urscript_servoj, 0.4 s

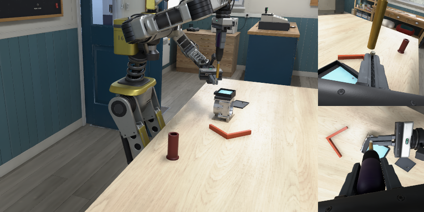R joints 110 10 -86 94 111 -96 52, 366 28 1119, 0 0 -100, -56 83 0, 35. L joints 16 56 -55 125 -76 7 -62, 357 34 943, 42 -90 -15, -91 -42 0, 3. Torso joints 431. Base. Camera 616 -1488 1338, -31 89 -33, 94 34 3
servoj([1.9282, 0.1799, -1.4967, 1.6438, 1.9422, -1.6763, 0.9031]) # right
rq_move(173) # right
servoj([0.2879, 0.9720, -0.9676, 2.1846, -1.3198, 0.1169, -1.0781]) # left
rq_move(249) # left
set_torso([0.431])
set_base([0.000, 0.000, 0.0000])

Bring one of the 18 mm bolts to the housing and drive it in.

servoj([1.9172, 0.1933, -1.5006, 1.6803, 1.9348, -1.6633, 0.9236]) # right
rq_move(196) # right
servoj([0.2850, 0.9709, -0.9646, 2.1842, -1.3182, 0.1185, -1.0812]) # left
rq_move(254) # left
set_base([0.000, 0.000, 0.0004])
